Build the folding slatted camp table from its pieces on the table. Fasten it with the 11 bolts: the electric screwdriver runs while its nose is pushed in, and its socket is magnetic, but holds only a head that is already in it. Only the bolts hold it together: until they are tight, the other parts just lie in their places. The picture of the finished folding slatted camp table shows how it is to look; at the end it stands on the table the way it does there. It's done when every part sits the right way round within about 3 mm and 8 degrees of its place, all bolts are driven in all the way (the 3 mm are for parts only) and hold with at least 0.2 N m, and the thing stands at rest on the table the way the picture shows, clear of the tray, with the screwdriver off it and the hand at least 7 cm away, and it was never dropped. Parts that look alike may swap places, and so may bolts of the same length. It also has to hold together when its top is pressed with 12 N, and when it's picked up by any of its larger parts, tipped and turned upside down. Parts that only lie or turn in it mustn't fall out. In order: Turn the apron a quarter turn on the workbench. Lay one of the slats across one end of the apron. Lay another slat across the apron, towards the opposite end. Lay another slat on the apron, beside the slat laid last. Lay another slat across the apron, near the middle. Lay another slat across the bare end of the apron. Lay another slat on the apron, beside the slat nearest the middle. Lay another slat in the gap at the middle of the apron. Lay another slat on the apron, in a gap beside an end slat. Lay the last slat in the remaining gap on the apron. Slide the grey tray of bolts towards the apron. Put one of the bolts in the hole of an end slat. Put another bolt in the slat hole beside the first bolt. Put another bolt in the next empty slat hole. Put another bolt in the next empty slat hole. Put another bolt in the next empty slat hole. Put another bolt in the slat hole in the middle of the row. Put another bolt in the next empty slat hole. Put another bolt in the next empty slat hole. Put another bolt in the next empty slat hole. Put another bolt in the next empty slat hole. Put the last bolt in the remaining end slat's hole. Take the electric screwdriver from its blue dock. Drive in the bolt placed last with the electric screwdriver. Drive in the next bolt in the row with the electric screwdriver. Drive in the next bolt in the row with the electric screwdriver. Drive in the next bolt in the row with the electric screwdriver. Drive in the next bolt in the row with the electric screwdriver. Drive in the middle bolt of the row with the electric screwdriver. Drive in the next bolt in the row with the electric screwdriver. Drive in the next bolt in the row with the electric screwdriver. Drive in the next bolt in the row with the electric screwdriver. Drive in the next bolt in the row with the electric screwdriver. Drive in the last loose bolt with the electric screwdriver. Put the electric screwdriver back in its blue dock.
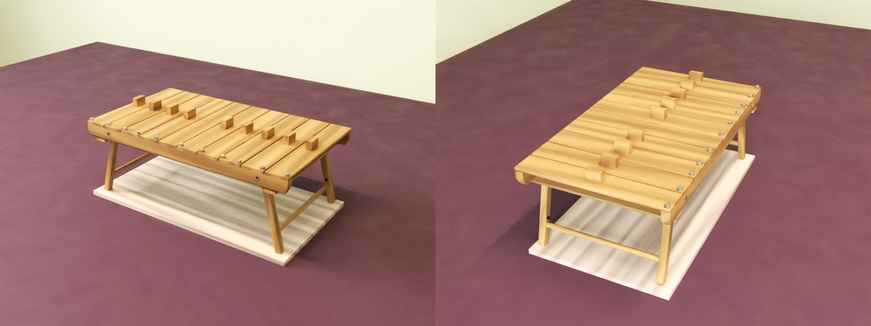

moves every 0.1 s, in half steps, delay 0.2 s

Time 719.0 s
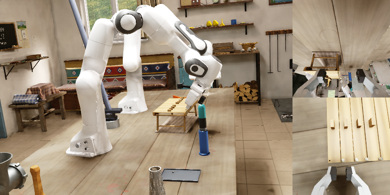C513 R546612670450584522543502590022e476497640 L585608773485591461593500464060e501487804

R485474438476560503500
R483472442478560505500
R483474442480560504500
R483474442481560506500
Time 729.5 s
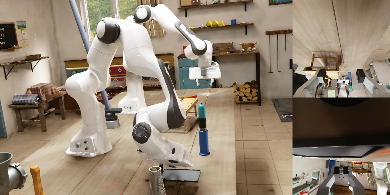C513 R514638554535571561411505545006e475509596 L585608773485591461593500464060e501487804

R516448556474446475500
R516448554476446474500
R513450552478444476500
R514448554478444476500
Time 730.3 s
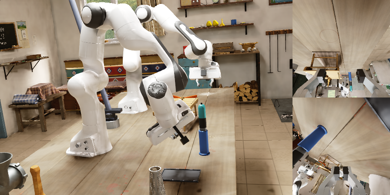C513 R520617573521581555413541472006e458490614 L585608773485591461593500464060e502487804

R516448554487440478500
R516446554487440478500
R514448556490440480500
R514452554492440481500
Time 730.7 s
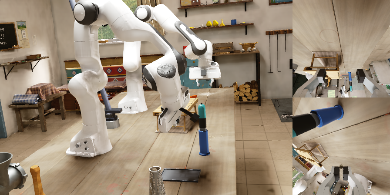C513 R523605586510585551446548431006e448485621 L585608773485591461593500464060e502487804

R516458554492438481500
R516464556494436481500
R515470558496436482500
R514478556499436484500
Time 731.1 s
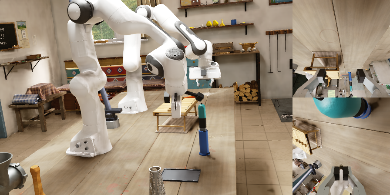C513 R526595598501588547490547412006e440483626 L585608773485591461593500464060e502487804

R516484556499434484500
R517492558501432484500
R517500558503434483500
R515508558505434485500
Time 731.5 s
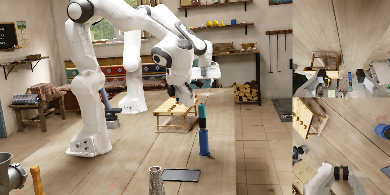C513 R529590610490590543538543418006e439482628 L585608773485591461593500464060e501487804

R514514556505434487500
R517518558508434488500
R518524557510436488500
R517526558512436487500
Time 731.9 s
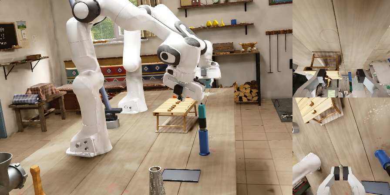C513 R533591622481590538577538449006e443483630 L585608773485591461593500464060e501487804

R515528558512434489500
R514528556514434491500
R516526556517436492500
R516526556519436492500
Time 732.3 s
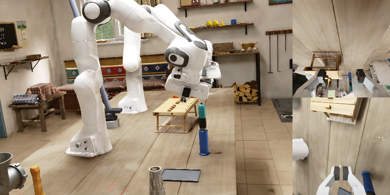C513 R536595633472590534594533489006e451485632 L585608773485591461593500464060e501487804

R514526556519436492500
R514526556521436493500
R516526556523438495500
R517528558523438495500
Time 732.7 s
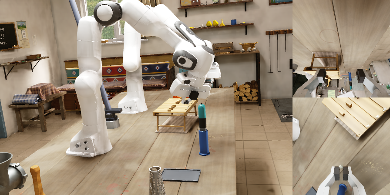C513 R539602646461588528586524544006e460488635 L585608773485591461593500464060e501487804

R517528558526438496500
R509528553524446497500e541526520
R501530543520460498500
R492528530512474499500
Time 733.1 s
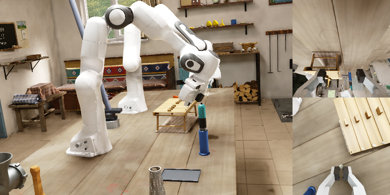C513 R543607658452584523556510582006e470493637 L585608773485591461593500464060e501487804

R487528517506488501500
R488520511
hold
hold
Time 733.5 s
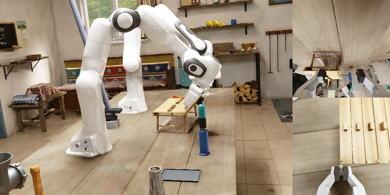C513 R542613665447582520537501593006e475496640 L585608773485591461593500464060e501487804

hold
R500500500500498500500
hold
R500500500
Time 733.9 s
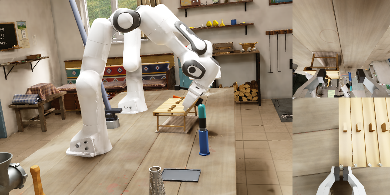C513 R541614666447582521537500593006e475496640 L585608773485591461593500464060e501487804

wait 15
R500500500502500500500
R502502500504502499500
R502504500
hold
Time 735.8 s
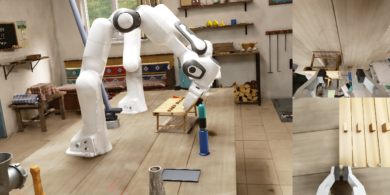C513 R541614666447582521536500593006e475497640 L585608773485591461593500464060e501487804

R500506500
R500506498
R500508500
R502506500
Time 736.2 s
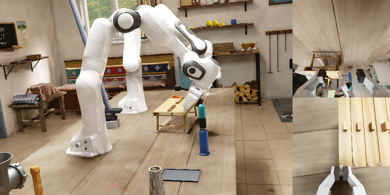C513 R541615666448582522537499593006e476497640 L585608773485591461593500464060e501487804

R500506500
R500506500
hold
hold
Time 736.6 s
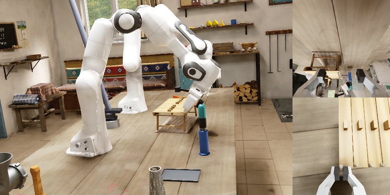C513 R541617665448582522537499593006e476497640 L585608773485591461593500464060e501487804

hold
hold
hold
hold
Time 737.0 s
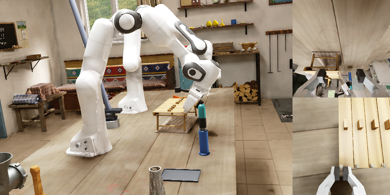C513 R541617665448582522537499593006e477498640 L585608773485591461593500464060e501487804

hold
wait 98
R500500500500500500515 L500500500500502500460
R500500500500500500505 L495500495502504498460
R500498500 L489502488505508493460
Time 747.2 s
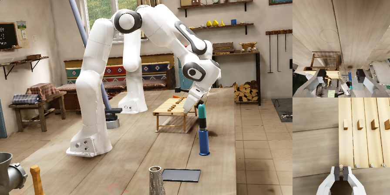C513 R541617665448582522537499593006e477498640 L585608773485591461593500464060e501487804

R505490497 L476502472511514485460
R511478494498502500540 L463502463518522480460
R514464481494510499540 L453500451524528477473
R514454468485520499540 L448502450527532476500
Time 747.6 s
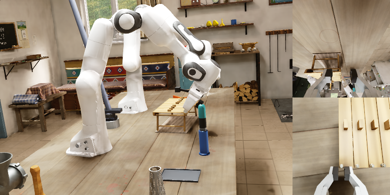C513 R541616665447582522537499593011e476497640 L583609771488593465591497459027e499486803

R513450454477532499529 L445502444529536475500
R509452447473540500500 L447502444529536475500
R507454439471546498500 L447500444530536477500
R507454439471548496500 L447500444528536478500
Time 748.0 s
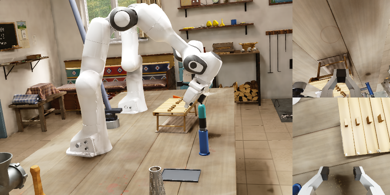C513 R544608659451585521550507586055e472494638 L572609760499599485578492438000e490484801

R507454439471548496500 L445502444524536478500
R507456437472548496500 L445504442520538479500
R507458437474548495500 L444502440516538478500
R507462439474550495500 L444500438514540479500
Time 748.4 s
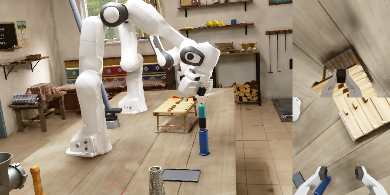C513 R546598646460590518577522560056e463489636 L561609748514599504558495419000e484483799

R507466439474550495500 L442498439511540477500
R507470435476552493500 L442498439507540476500
R507474435478554492500 L444498438503540475500
R507478435480554492500 L446500438500538473500
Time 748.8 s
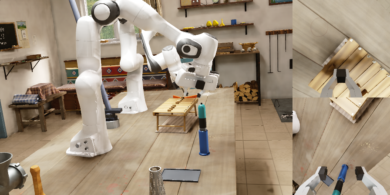C513 R547590633469594514593528523056e456486634 L549609735532594508532497405000e480483797

R509484437482554492500 L446500438500538471500
R508486433481554490500 L446500438500538469500
R508492433483556489500 L446500440502536469500
R508494435485556489500 L449502442502534469500
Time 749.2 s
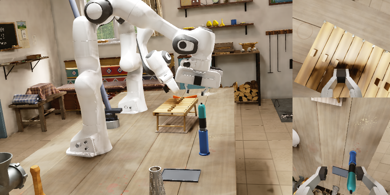C513 R549585620479597510595522480056e451485632 L537608722551586498504495400000e478483794

R508500433488556490500 L457508452502528473500
R510500434487556488500 L470514466502518481500
R509500437489554488500 L484520481502510489500
R507500445491548488500 L492524491
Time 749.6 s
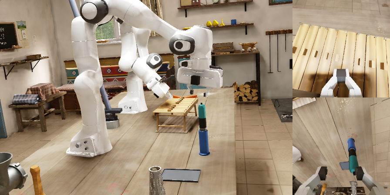C513 R551584606490599505580511441056e449484630 L527609710567573484479498402000e480484790

R504500460494534491500 L498520498500502498500
R503500475497520495500 L500514500e523506495
R501500487498510498500 L500508502
L502506502
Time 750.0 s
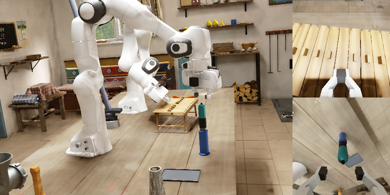C513 R552584595498600501557502418056e449484628 L525613708570569482475500403000e486486786

hold
L500504500
L500504500
L500506502
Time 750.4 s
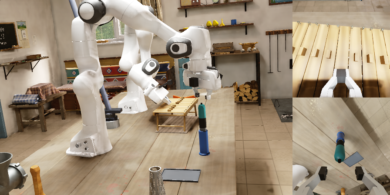C513 R552584592499600500551500414056e449484628 L525615708570569481474500403000e489486786

L500504500
L498504500
L500504500
L500506500
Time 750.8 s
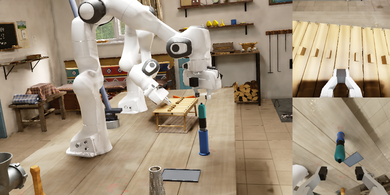C513 R553584593499600500551500414056e449484628 L525616708570569481474500403000e490487785

hold
hold
hold
hold
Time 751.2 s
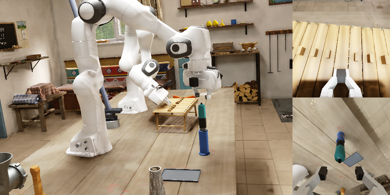C513 R553584593499600500551500414056e449484628 L525616707570569481474500403000e490487785

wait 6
R498506500
R495516503
R495532503
R497544503498500500500
R498550500
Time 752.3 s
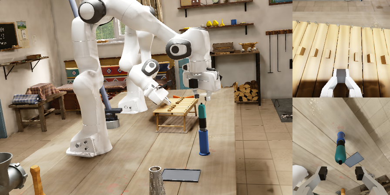C513 R552586593499600500551500414056e449484628 L525616707570569481474500403000e490487785

R498550500
R500542498
R500532500
R500518500
